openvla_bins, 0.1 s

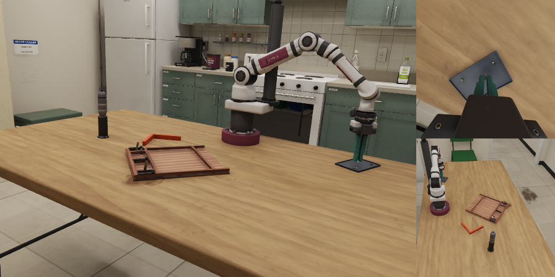R 550 72 1258, -5 96 26, -100 -6 2, 6. Camera 406, 5 -96 -26

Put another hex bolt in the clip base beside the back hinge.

127 127 128 129 101 121 1
